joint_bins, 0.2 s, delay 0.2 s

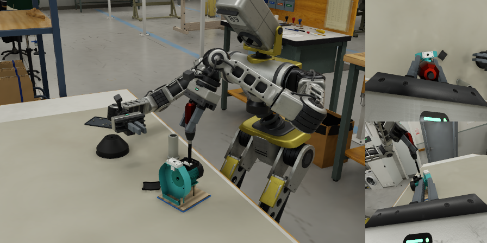R joints 40 37 -33 81 136 -60 100, 528 -106 173, 17 98 3, 98 -17 0, 9. L joints 89 33 -62 99 72 -97 45, 525 117 262, 47 -13 -87, -26 -96 0, 30. Torso joints 313. Base. Camera 1278 920 724, -62 -68 -38, -74 67 1

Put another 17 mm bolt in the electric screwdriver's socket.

128 128 128 128 128 128 128 23 128 128 128 128 128 128 128 46 128 128 128 128
